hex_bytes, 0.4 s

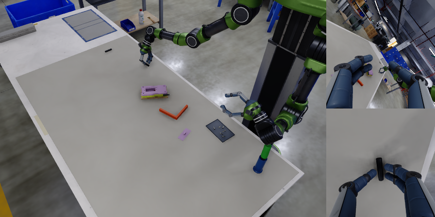R -128 1210 1625, 0 100 0, 73 0 68, 17, tips 0 -18 146, 12 17 147, -12 17 147. L 283 856 853, -88 1 48, 30 -76 57, 36, tips 0 27 146, 12 -26 147, -12 -26 146. Base. Camera 1995, 0 73 69, 100 0 0

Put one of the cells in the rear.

8027FD819800800800D9E800800800800800800800800800800800800800800800B7A800800800800800800800800800800800800
